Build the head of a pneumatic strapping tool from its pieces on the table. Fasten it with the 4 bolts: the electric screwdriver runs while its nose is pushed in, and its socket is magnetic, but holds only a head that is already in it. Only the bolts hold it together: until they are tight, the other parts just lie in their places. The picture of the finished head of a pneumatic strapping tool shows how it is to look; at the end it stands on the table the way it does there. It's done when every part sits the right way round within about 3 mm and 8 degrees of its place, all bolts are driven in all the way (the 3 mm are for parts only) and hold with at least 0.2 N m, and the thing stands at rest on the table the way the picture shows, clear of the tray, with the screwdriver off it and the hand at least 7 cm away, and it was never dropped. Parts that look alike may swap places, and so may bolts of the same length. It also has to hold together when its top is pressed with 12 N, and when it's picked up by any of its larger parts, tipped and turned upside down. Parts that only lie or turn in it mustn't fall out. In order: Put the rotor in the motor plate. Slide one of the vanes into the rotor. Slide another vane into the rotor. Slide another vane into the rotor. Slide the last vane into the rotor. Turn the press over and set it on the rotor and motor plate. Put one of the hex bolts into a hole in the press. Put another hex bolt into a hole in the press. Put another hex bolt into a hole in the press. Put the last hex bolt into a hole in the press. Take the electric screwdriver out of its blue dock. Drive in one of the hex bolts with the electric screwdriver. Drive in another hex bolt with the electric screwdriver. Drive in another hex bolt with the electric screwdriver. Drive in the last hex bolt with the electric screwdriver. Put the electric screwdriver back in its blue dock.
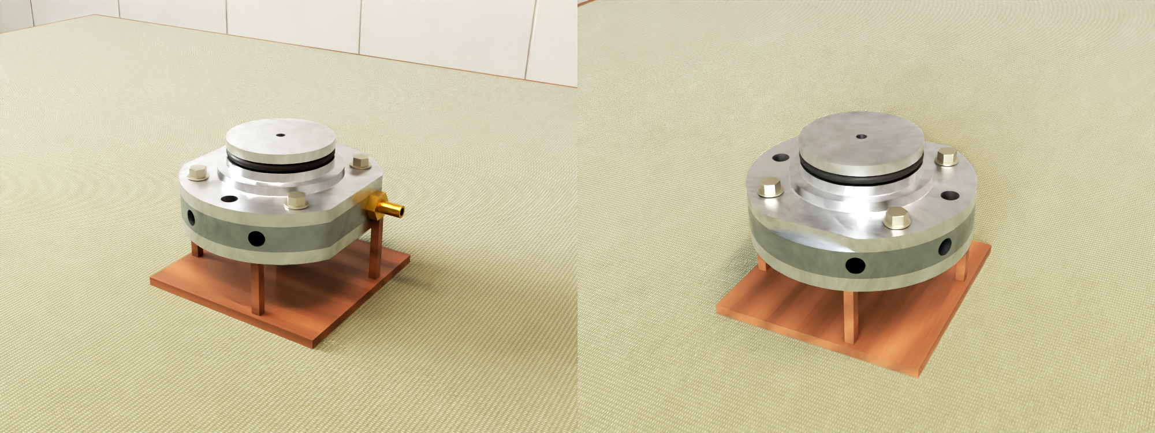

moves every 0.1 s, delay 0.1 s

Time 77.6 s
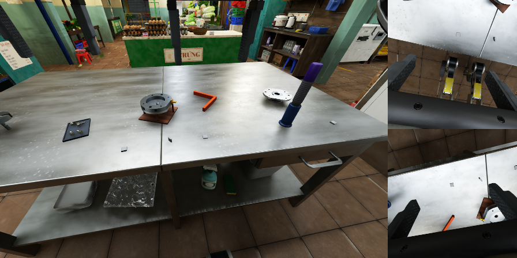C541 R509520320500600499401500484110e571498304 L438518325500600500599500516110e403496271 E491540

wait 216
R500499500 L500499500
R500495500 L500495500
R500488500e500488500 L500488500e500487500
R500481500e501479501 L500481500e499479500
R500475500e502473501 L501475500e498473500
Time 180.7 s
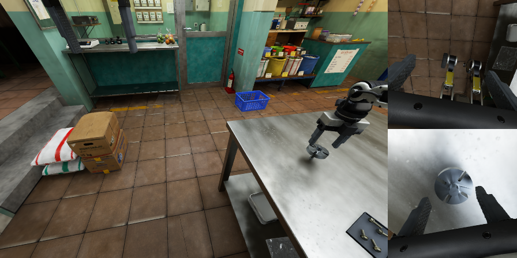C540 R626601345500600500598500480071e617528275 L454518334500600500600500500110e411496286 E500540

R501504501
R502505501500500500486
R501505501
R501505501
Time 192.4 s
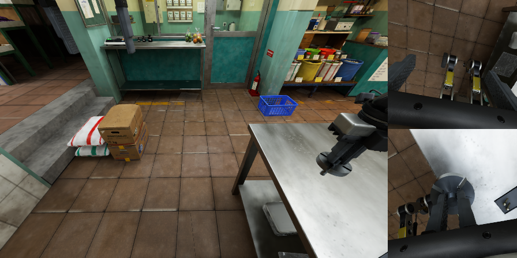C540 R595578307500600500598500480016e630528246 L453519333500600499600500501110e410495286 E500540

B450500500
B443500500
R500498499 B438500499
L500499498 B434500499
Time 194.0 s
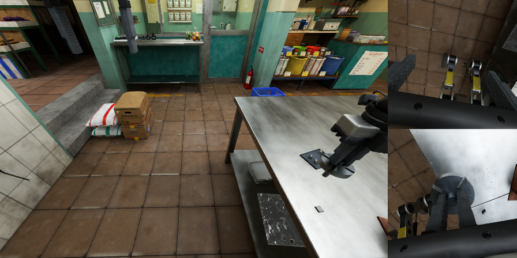C540 R596578307500600500598500480016e630529244 L454519334500600500600500500110e411495285 E500540

R511499487500504500500 L516500506500504500500 B500500466
R516499481500505500500 L523499506500505500500 B499500452
R517499480500506500500 L524499507500506500500 B499500441
R515498481500505500500 L522500507501506500500 B500500434
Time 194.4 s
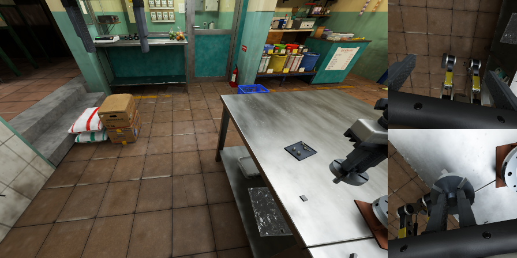C540 R601578301500600500596500474016e631533241 L461518336500600499600500495110e415495286 E500540

R512498484500504500500 L518500506501504500500 B500500429
R508498488500503500500 L513500504500503500500 B500500427
R505499493500502500500 L507500502500502500500 B500500428
R501499498 L501500500 B500500434
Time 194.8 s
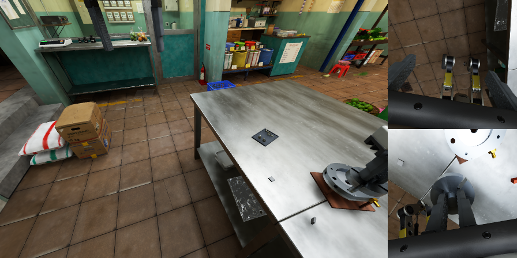C540 R606578295499600500595501468016e631538233 L468519339500600499599500488110e422494289 E500540

R496498504499499499500 L495500499500499500500 B500500442
R492498509499497499500 L488500497500497500500 B500500453
R489498514500496500500 L483500495501496500500 B500500465
R486498518500495500500 L478500493501495500500 B500500480
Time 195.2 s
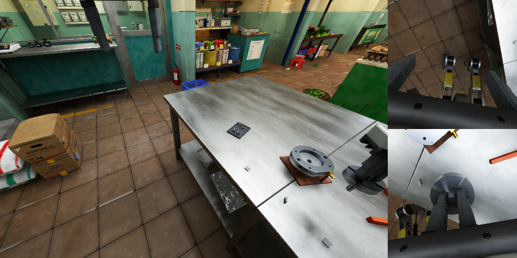C540 R604578297500600499596500470016e631537233 L465519338500600499600500491110e421495289 E500540

R483498520500494500500 L475500492500494500500
R482498520500494500500 L476500492499494499500
R486498515501496500500 L482500493500496499500
R493499508501498500500 L490500495500498500500
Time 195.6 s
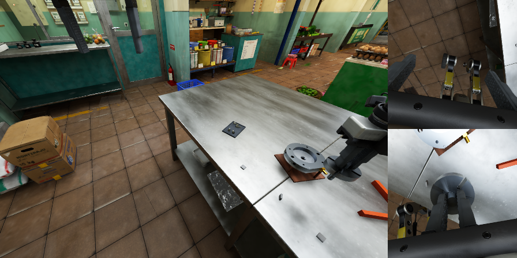C540 R597578305500600499598500478016e631531241 L456519335501600500600499499110e414496287 E500540

hold
R500498501
hold
L499500500
L499499500500499500500
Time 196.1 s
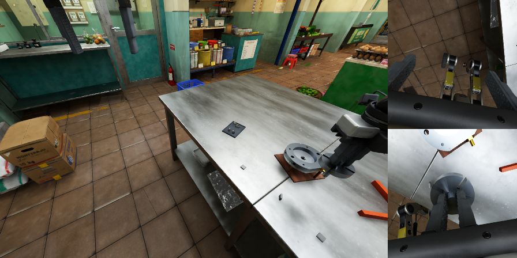C540 R596578307500600500598500479016e630529244 L454519334500600500600500500110e411496286 E500540

hold
L500500500500501500500
L500501500500501500500
hold
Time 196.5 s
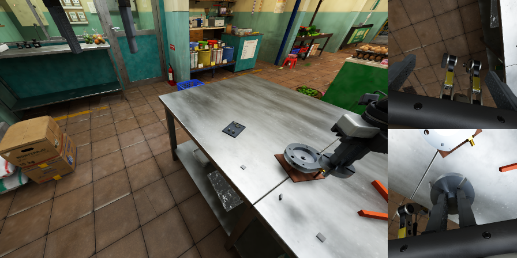C540 R596578307500600500598500479016e630529244 L454518334500600500600500500110e411496286 E500540

hold
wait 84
R500499501500499500500
R501499504500494500500
R503499508500487500500
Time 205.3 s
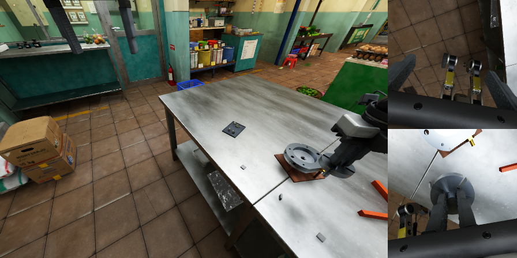C540 R596578307500600500598500480016e630529244 L454519334500600500600500500110e411496286 E500540

R505500515500478500500
R507501521500469500500
R510502526500463500500
R511502528500459500500
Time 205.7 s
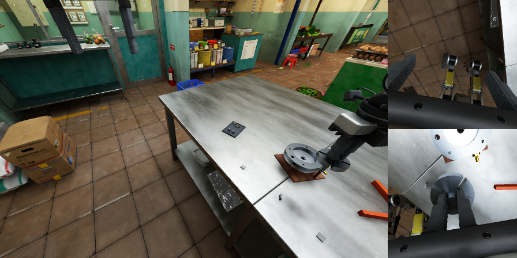C540 R598579313500600500599500511016e629527248 L454519334500600500600500500110e411496286 E500540

R511502528500457500500
R511502527501457500500e492492520
R510502527501458500500
R510502525500458499500
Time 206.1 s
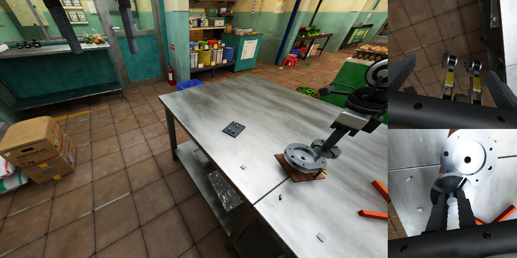C540 R604580327499600500569501573016e625523259 L454518334500600500600500500110e412496286 E500540

R508506521500457499500
R507508516500458500500
R504510510500463500500
R501509505500470500500e498500505
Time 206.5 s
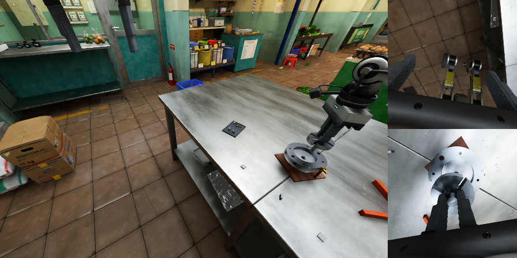C540 R607583335500600499520501598016e623523265 L454518334500600500600500500110e412496286 E500540

R500506502500479500500
R500503500500488500500
R500501500500495500500
hold
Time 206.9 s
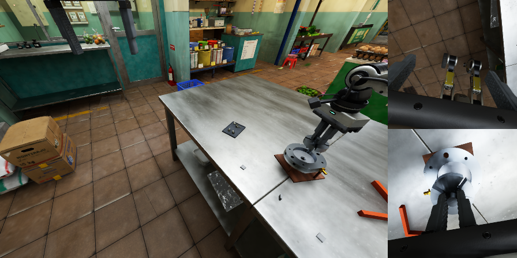C540 R607587336500600499487501599016e622525266 L454519334500600500600500500110e411496286 E500540

hold
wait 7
R500498499
hold
hold
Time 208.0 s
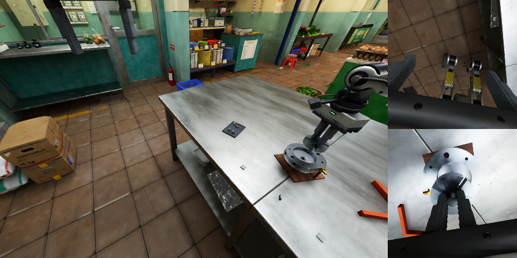C540 R607587336500600499486501599016e622525266 L454519334500600500600500500110e411496286 E500540

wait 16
R499499500
R499501500
R499505501
R499509501
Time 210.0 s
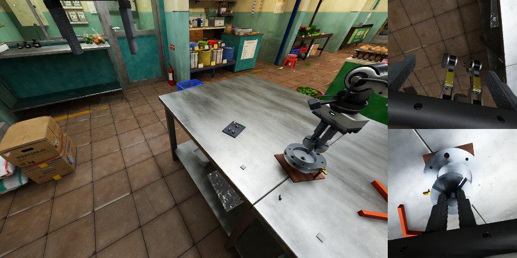C540 R607588336500600499486501599016e622525266 L454519334500600500600500500110e411496286 E500540

R500510500
R500508500
R500506500
R499503500
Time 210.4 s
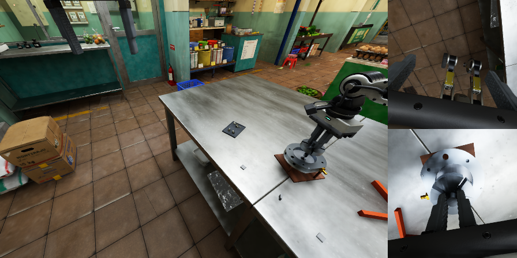C540 R607593336500600499486501599016e622526267 L454519334500600500600500500110e411496286 E500540

hold
R499499500
hold
hold
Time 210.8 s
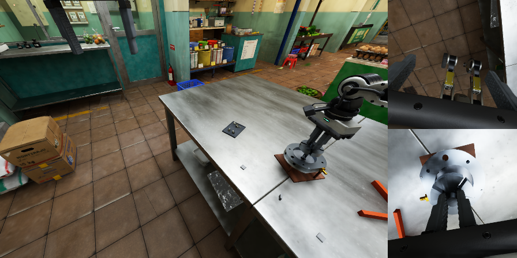C540 R607594336500600499486501599016e622527267 L454519334500600500600500500110e411496286 E500540

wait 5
R500500499
R500502499
R500504499
R499505500
R499505500
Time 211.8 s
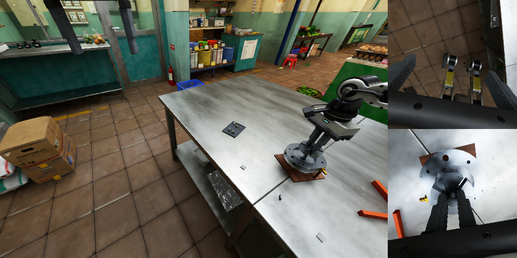C540 R607595336500600499486501599016e622527267 L454519334500600500600500500110e411496286 E500540

R500504499
R500504499
R500504499
R500504499
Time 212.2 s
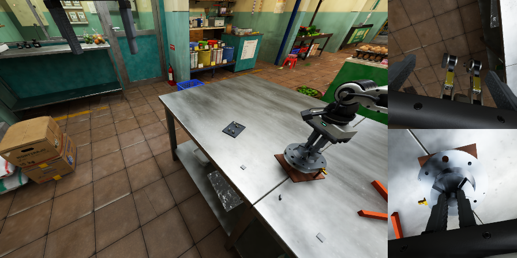C540 R607598336500600500486500599016e622528267 L454519334500600500600500500110e411496286 E500540

R500504500
R500504500
R500504500
R500503500
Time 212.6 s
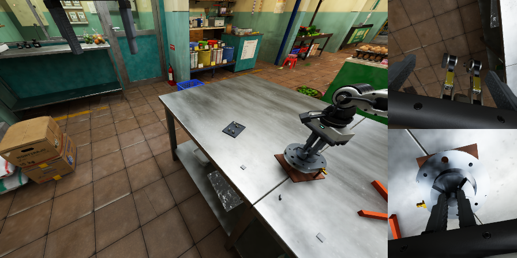C540 R607600336500600499486501599016e622529268 L454519334500600500600500500110e411496286 E500540

R500502500
hold
R500500500
R500500500
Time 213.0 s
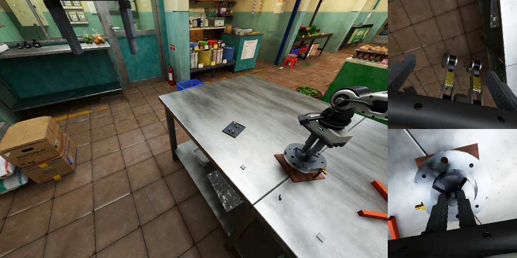C540 R607602336500600499486501599016e622529268 L454519334500600500600500500110e411496286 E500540

R500501500
R500503500
R500504500
R500504500
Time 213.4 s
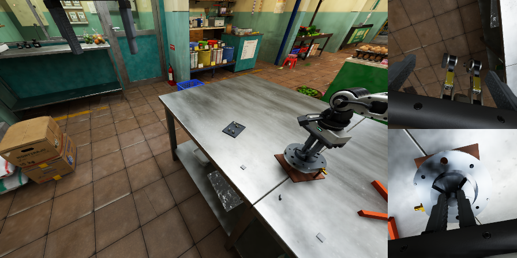C540 R607603336500600499486501599016e622530268 L454519334500600500600500500110e411496286 E500540

R500504500
R500504500
R500503500
R500501500
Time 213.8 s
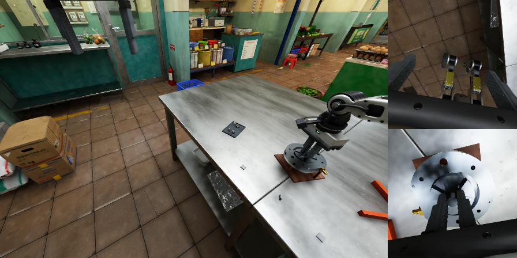C540 R607606336500600499486501599016e622530269 L454519334500600500600500500110e411496286 E500540

hold
L500500500
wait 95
R500502501500500501514
hold
R500502500
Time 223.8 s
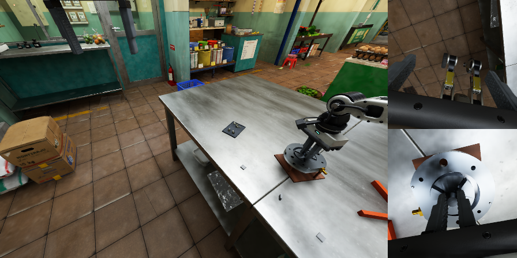C540 R607606336500600499486501599024e622531269 L454519334500600500600500500110e411496286 E500540

hold
R500500500
R500497500
R500493499
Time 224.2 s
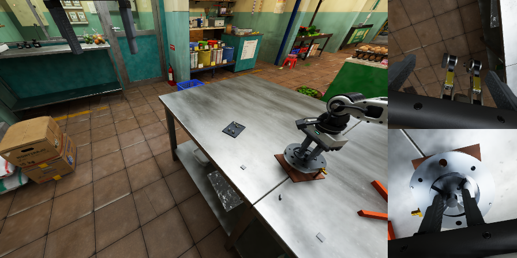C540 R607606336499600499486501599030e622531269 L454519334500600500600500500110e411496286 E500540

R497488497500498500500
R493486494500495500497
R483489487500489500507e504493491
R474496479500483500506
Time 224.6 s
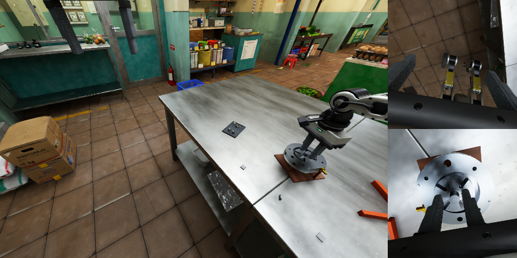C540 R605602335499600499483500599028e622530267 L454519334500600500600500500110e411496286 E500540

R465504474500478500500
R459509470500475500500
R457511467500473500497
R457511466500473501495
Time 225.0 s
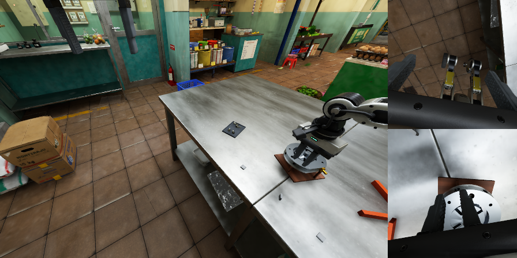C540 R591602324500600500454500589024e624529263 L454519334500600500600500500110e411496286 E500540

R458512468499473501500
R461513470499474500500e496499509
R469514476500476500500
R478514484500479501500
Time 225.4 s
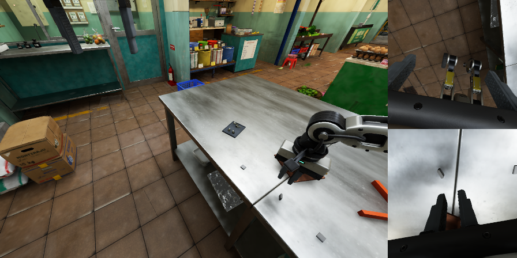C540 R573607310500600499422500563019e624529264 L454518334500600500600500500110e411496286 E500540

R488512491500485501500
R495508497500491500503
R499504500500496500500
R500501500500499500495
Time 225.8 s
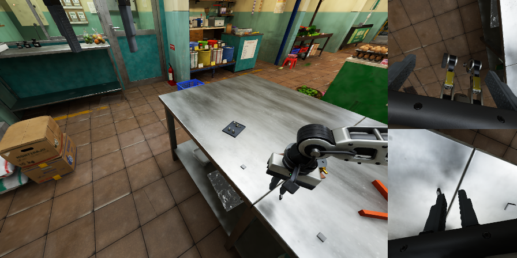C540 R567612305500600500410500543022e622530267 L454518334500600500600500500110e412496286 E500540

hold
hold
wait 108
R501501500
R502502500
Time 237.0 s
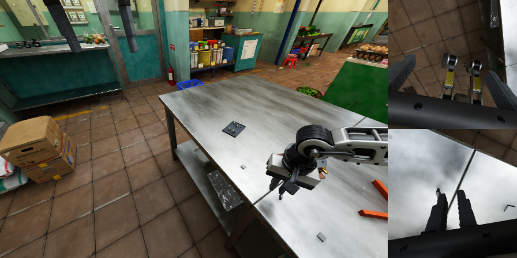C540 R567612305500600500409500542017e622530267 L454518334500600500600500500110e412496286 E500540

R505504499
R508506498499501500500
R511507497
R511508497500501500500
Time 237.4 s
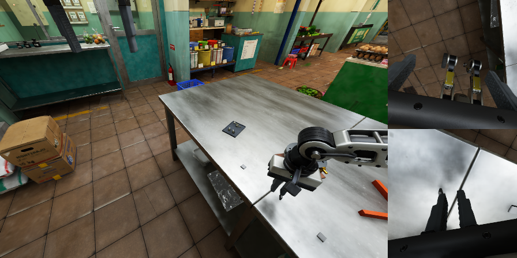C540 R569614305500600499410500543017e623531266 L454518334500600500600500500110e412496286 E500540

R510507497500501500500
R507505497500501500500
R505503498
hold
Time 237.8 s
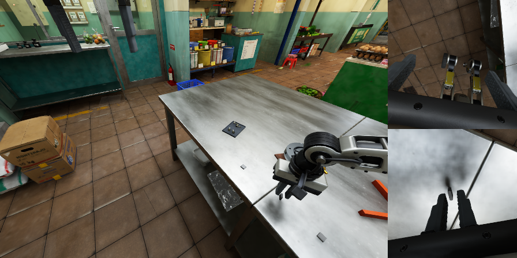C540 R574617304500600499410500544017e625532262 L454518334500600500600500500110e412496286 E500540

hold
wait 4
R500501500
R500502500
R500504500
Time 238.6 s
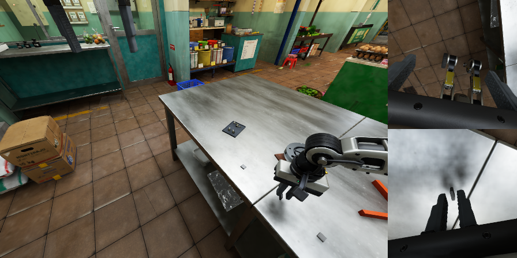C540 R574617304500600499410500544017e625532262 L454518334500600500600500500110e412496286 E500540

R500506500
R500505500
R500504500
hold
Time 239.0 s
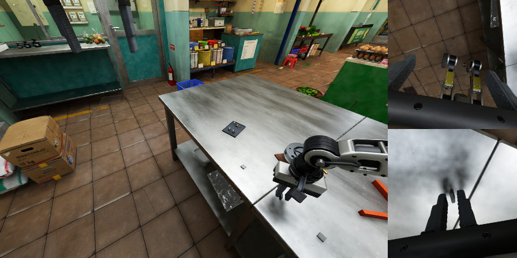C540 R574619304500600499410500544017e625533263 L454518334500600500600500500110e412496286 E500540

hold
hold
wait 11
R500500500500500500483
hold
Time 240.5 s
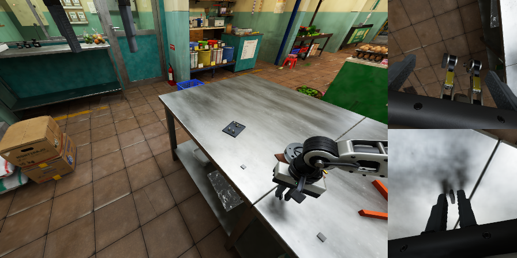C540 R574619304500600499410500544017e625533263 L454518334500600500600500500110e412496286 E500540

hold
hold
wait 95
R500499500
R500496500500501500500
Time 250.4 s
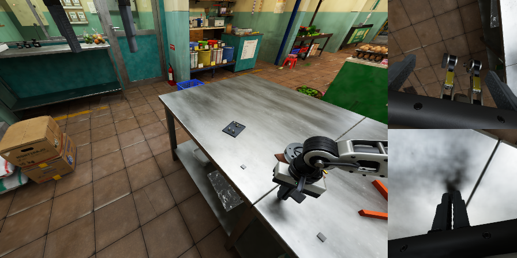C540 R574619304500600499410500544005e625533263 L454518334500600500600500500110e412496286 E500540

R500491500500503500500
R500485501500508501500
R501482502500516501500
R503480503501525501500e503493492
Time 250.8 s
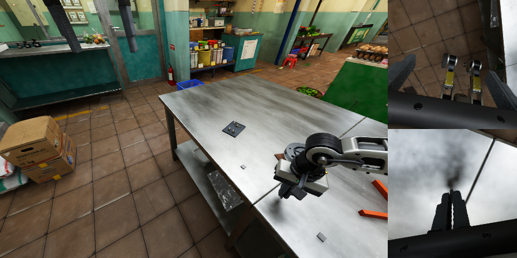C540 R574615304499600500415499552005e626532261 L454518334500600500600500500110e412496286 E500540

R504479504501532501500
R505480507500537502500
R505482507500539503500
R505482508500540503500
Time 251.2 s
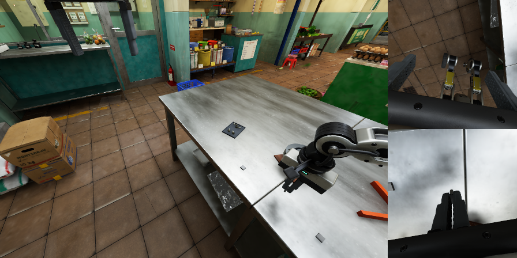C540 R576608306497600501443498582005e627532258 L454519334500600500600500500110e411497286 E500540

R504481507500540503500
R504481507499541503500
R504481507499541503500
R505481507499540504500
